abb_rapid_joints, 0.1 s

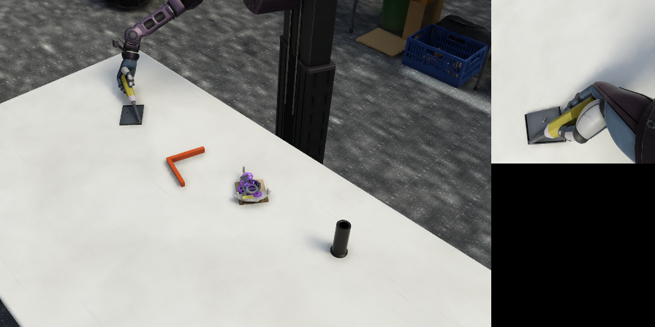R joints 33 31 -46 53 85 -47 62, 539 -151 45, 3 92 -39, 51 -35 -79, 21, tips 13 13 104, 20 46 105, 5 47 105, -9 37 47, -18 35 42. Torso joints 770. Base. Camera 694 1565 1164, -25 -70 -66, -94 34 1
MoveAbsJ [33.3,31.0,-45.6,53.4,85.4,-46.9,62.0], vmax, fine, tool0;
g_MoveTo 21.0;
Set_thumb [13.2,12.9,104.0];
Set_index [20.0,45.7,105.3];
Set_middle [5.1,47.5,105.0];
Set_ring [-8.7,36.5,47.2];
Set_little [-18.1,35.1,42.4];
Set_torso [769.6];
Set_base [0.0,0.0,0.0];

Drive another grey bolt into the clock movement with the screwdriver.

MoveAbsJ [30.2,33.3,-46.8,60.6,80.9,-43.2,71.1], vmax, fine, tool0;
g_MoveTo 5.8;
Set_thumb [8.0,24.3,102.1];
Set_index [19.6,42.4,104.1];
Set_middle [4.5,38.3,100.3];
Set_ring [-8.4,36.1,47.1];
Set_little [-17.7,34.4,43.2];
Set_base [-0.1,0.3,0.0];
